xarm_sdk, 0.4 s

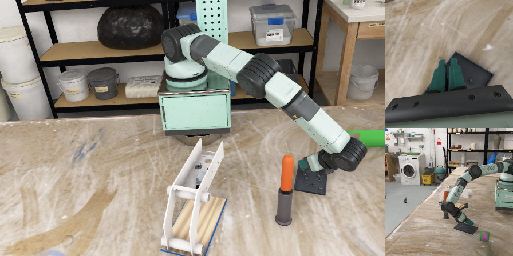R 267 361 797, -68 -34 -66, -45 89 0, 10. Camera 1247 88 1579, -84 -8 -54, -4 100 -8
arm.set_servo_cartesian([267.1, 360.8, 797.0, 179.6, -49.1, -153.1])
arm.set_gripper_position(91)

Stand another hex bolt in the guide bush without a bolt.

arm.set_servo_cartesian([266.2, 360.9, 787.1, 179.6, -49.1, -153.1])
arm.set_gripper_position(92)
